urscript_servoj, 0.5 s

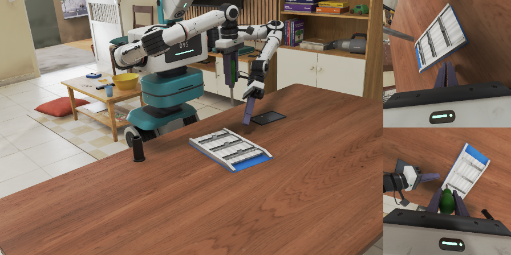R joints 108 10 -82 85 -74 102 -114, 424 7 251, 1 0 -100, 21 -98 0, 35. L joints 93 56 -114 122 78 -28 128, 432 72 54, 27 -63 -73, -77 32 -55, 4. Torso joints 280. Base. Camera 1553 -1097 722, -73 57 -39, 64 77 -7
servoj([1.8799, 0.1765, -1.4316, 1.4882, -1.2830, 1.7785, -1.9890]) # right
rq_move(186) # right
servoj([1.6216, 0.9751, -1.9949, 2.1358, 1.3611, -0.4865, 2.2309]) # left
rq_move(247) # left
set_torso([0.280])
set_base([0.000, 0.000, 0.0000])

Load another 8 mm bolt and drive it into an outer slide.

servoj([1.8958, 0.1634, -1.4181, 1.4752, -1.2678, 1.7931, -1.9817]) # right
rq_move(255) # right
servoj([1.8231, 1.0535, -2.1015, 2.2237, 1.3351, -0.7294, 1.7356]) # left
rq_move(237) # left
set_torso([0.277])
set_base([0.000, 0.000, -0.0001])
